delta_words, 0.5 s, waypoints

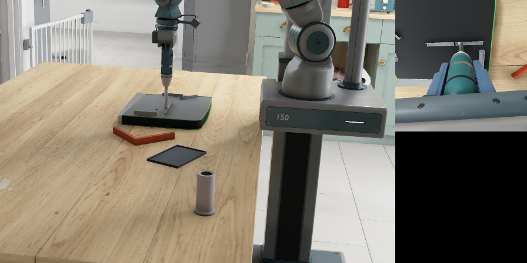R -78 412 2003, 1 100 0, -6 0 -100, 36. Base. Camera 581, 1 29 96, 100 -4 0

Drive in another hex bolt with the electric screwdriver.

R left 6 up 15 away 2 tipaway 0 close 10 B500500500
